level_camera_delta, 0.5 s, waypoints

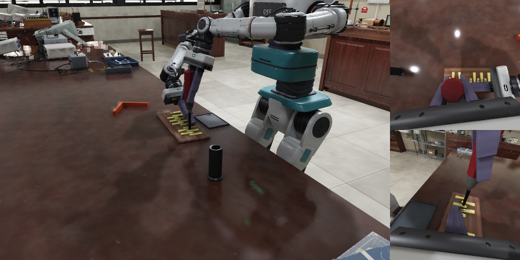R -13 455 1104, 40 57 -71, -87 0 -49, 0. L -29 340 1056, -29 94 -17, -51 0 86, 33. Base. Camera 489, 0 40 91, 100 0 0

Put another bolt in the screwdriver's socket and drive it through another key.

R500502500500500500501 L501504501500500500467 B500500500
